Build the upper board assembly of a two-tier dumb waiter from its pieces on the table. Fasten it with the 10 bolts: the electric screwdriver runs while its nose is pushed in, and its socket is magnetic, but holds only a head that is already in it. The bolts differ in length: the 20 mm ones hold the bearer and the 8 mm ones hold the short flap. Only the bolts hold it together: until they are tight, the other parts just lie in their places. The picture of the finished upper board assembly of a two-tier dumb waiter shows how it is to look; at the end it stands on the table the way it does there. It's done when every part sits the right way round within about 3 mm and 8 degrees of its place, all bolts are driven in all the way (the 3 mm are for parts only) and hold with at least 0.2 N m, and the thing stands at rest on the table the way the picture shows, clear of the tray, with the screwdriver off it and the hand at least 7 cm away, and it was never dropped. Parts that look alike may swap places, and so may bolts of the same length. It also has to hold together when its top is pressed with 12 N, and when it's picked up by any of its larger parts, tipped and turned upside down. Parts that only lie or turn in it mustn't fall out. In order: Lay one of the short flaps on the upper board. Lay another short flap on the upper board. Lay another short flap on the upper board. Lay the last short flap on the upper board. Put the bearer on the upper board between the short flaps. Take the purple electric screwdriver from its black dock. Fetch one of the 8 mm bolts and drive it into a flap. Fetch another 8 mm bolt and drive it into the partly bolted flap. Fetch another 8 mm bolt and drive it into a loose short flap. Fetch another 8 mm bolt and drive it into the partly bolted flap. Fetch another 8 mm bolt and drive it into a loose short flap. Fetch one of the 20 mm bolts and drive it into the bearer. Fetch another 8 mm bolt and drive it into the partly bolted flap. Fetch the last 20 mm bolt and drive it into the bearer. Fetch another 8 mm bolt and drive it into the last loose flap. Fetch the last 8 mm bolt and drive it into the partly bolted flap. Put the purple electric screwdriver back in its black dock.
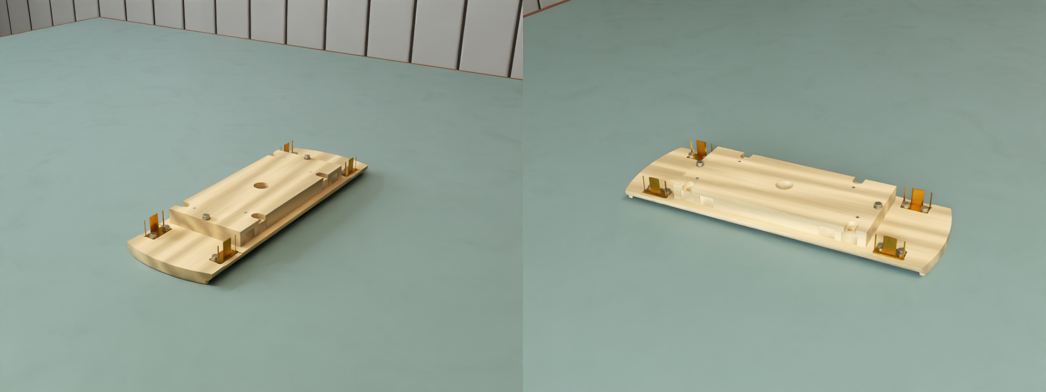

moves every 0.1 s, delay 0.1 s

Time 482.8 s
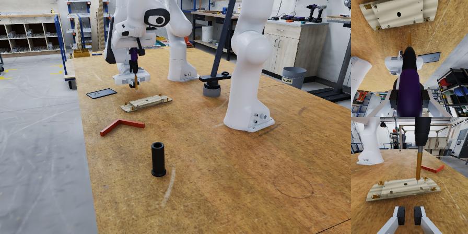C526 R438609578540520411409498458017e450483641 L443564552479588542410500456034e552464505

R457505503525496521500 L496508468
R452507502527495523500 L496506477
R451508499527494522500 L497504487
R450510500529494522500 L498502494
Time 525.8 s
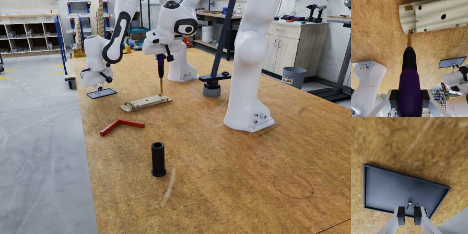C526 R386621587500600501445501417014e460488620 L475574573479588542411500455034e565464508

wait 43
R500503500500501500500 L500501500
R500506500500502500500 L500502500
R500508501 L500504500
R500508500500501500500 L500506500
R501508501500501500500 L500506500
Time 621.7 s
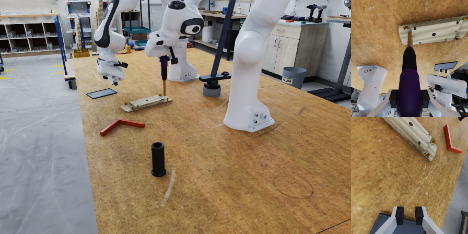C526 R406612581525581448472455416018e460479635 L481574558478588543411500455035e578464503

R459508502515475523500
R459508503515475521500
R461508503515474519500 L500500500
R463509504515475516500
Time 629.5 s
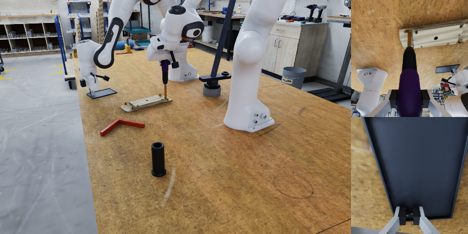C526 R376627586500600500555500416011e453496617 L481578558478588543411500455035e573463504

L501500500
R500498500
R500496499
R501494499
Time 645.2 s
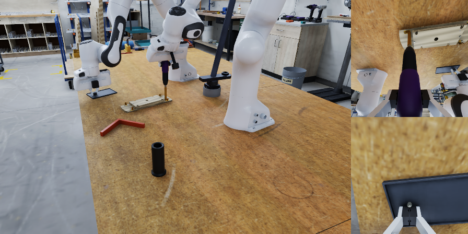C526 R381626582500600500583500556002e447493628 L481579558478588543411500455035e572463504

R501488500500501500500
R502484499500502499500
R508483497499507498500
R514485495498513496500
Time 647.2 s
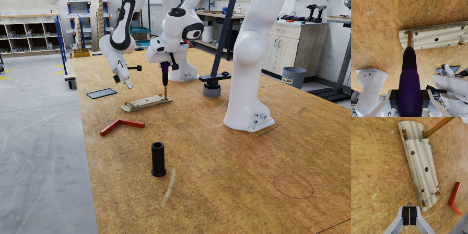C526 R439611564549579462511452413002e465477632 L481580557479588543411500455035e571463505

R536503489509523478500
R533504490510522478500
R533505490511521477500
R532506490512521476500
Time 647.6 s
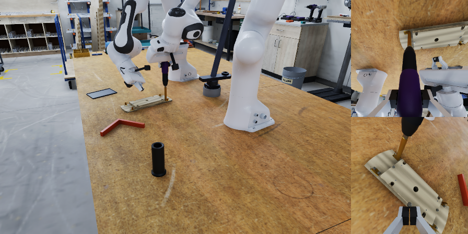C526 R454613559559567455466470411002e465479629 L481580557479588543411500455035e571463505

R530507490511518478500 L500503500
R526509492510515481500
R519510494507510486500 L500503500
R512510496504506491500
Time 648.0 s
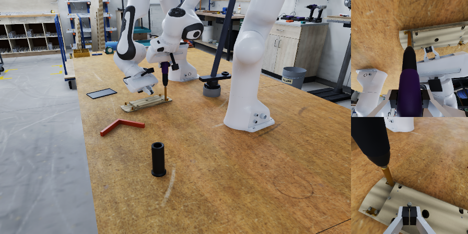C526 R466617555566556449440498420002e462483625 L481580557479588543411500455035e571463505

R506509497502503496500
R502508498
R500506500 L500503501
R500504501
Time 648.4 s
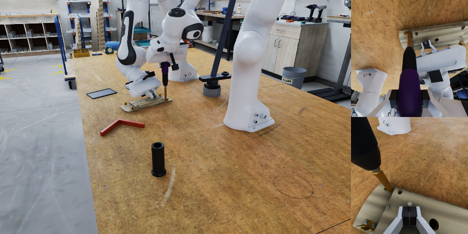C526 R467620554566555449439500421002e460485623 L481580558479588543411500455035e570463505

R500503501 L501503500
L501503500
hold
hold
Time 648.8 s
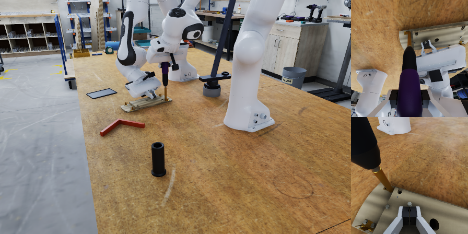C526 R467620554566555449439500421002e460485623 L481580558478588543411500455035e570463505

L500503500
hold
L500504500
hold
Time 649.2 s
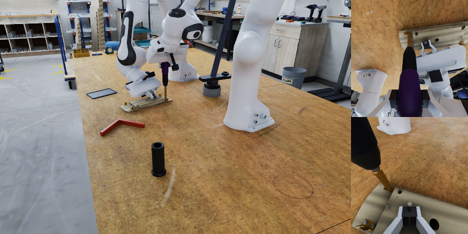C526 R467620554566555449439500421002e460485623 L481581557478588543411500454035e570463505

hold
hold
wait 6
L501501500
L501500500
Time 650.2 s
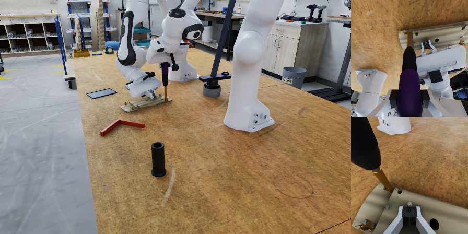C526 R467620554566555449439500421002e460485623 L481581558478588543411500455035e570463505

L501499500
L501499500
hold
hold
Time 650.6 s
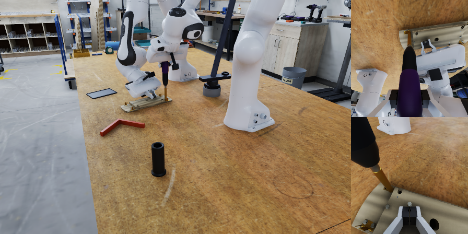C526 R467620554566555449439500421002e460485623 L481580558478588543411499455035e571463505

L500500500
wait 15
L500499500
L500498500
L501495501
L501492500
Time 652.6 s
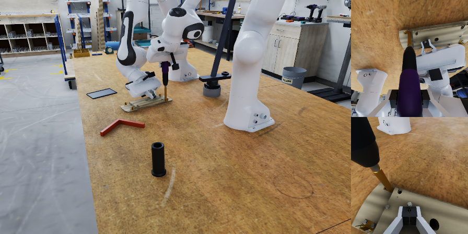C526 R467620554566555449439500421002e460485623 L481579558478588543411499455035e572463504

R500502501 L500487500
R500500501 L499485499e519502500
R500495501500501500500 L500484499
R498491501500502500500 L500486499
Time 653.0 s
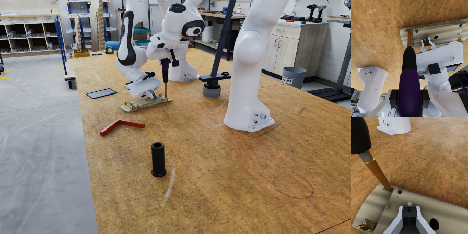C526 R467620554566555449439500421002e460485624 L481574558479588543411500455035e579464504

R492487504498505499500
R484486509495510497500
R472486516491518493500 L500499500
R463487521488523490500 L499498500
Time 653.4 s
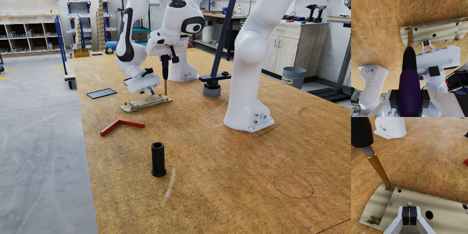C526 R463614557560550438430498429002e460481630 L481572557478588543411500455035e581465503

R461489523487523489500 L495497501
R467491520488520490500 L489494503
R477494514491514492500 L480489507
R486496508494508495500 L471485510
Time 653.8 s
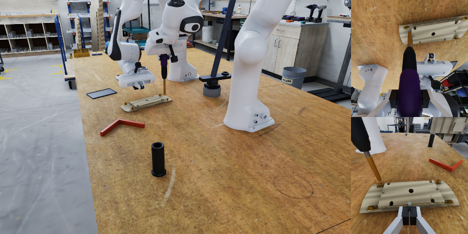C526 R448610566542530415411499455002e454482638 L478570558478588543411500455035e578464505

L462480512
L457477513
R500500500 L457477513
L460479512
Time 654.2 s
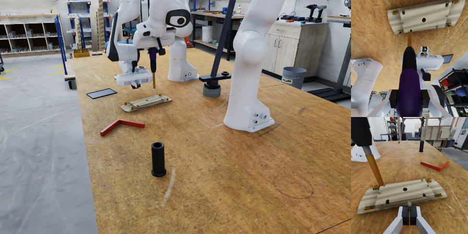C526 R446609567539526412409500459002e453482639 L461562564479588542411500455035e566463507

R500500500 L465483511
L471488509
L481496506
L490502503
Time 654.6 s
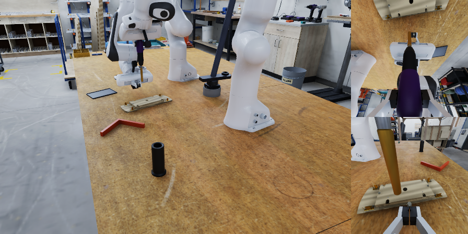C526 R446609567540526412409501459002e453482639 L447556569479588542411500455035e556464507

L497505501
L500503500
hold
hold
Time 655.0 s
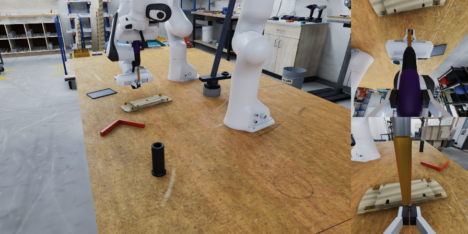C526 R446609567540526412409501459002e452482639 L446557569478588543411500455035e554464507

hold
hold
hold
hold
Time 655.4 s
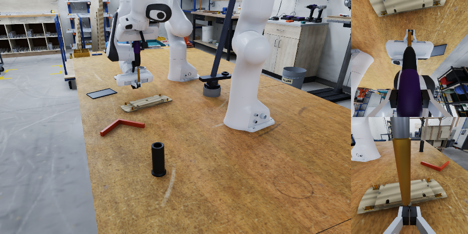C526 R446609567540526412409501459002e452482639 L446557569478588543411500455035e554464507

hold
hold
hold
hold
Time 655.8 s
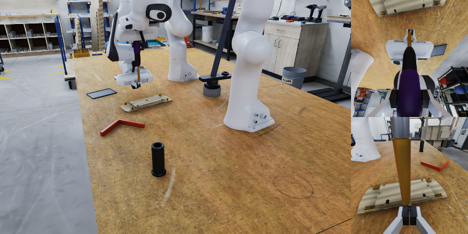C526 R446609567540526412409501459002e452482639 L446557569478588543411500455035e554464507

hold
hold
hold
hold
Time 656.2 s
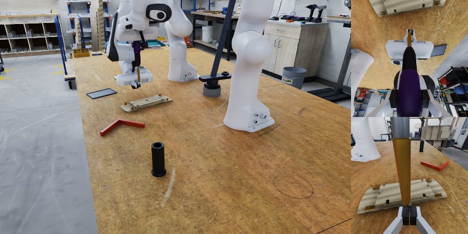C526 R446609567540526412409501459002e452482639 L446557569478588543411500455035e554464507

hold
hold
L499500499
L498501499
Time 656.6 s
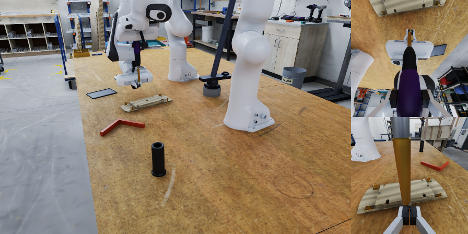C526 R446609567540526412409501459002e452482639 L446557569478588543411500455035e554464507

L497502499
R500499500 L498503500
L499503500
L500502500
